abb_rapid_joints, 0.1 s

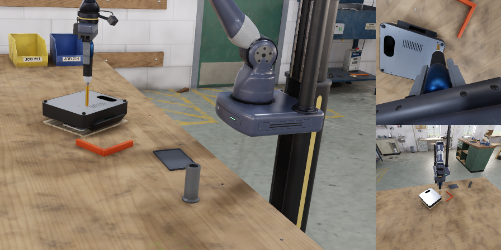R joints 10 48 51 0 80 11, 633 -104 266, 1 0 -100, 36 93 0, 35. Torso joints 515. Base. Camera 997 1579 664, -38 -86 -33, -92 38 8
MoveAbsJ [10.3,48.2,51.3,-0.1,79.8,11.1], vmax, fine, tool0;
g_MoveTo 34.6;
Set_torso [515.3];
Set_base [0.0,0.0,0.0];

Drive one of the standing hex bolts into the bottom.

MoveAbsJ [10.2,48.0,52.1,-0.1,79.1,11.2], vmax, fine, tool0;
g_MoveTo 0.0;
Set_base [0.0,-0.1,0.0];
